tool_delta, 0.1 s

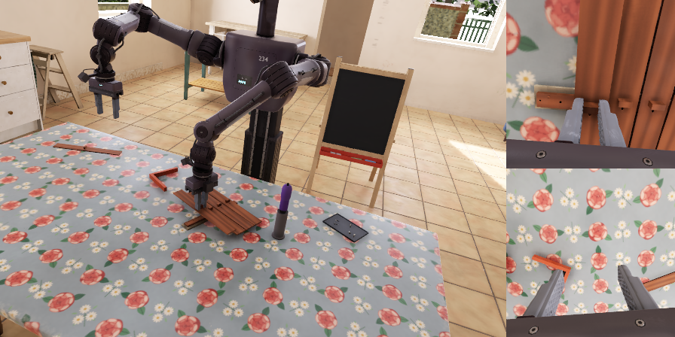R -477 474 1222, 1 100 0, -93 0 38, 62. L -105 723 1055, 1 100 0, 69 0 72, 17. Base. Camera 781, 5 46 88, 99 -12 0

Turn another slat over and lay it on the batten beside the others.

R499500501500500500500 L499501507500500500483 B500500500
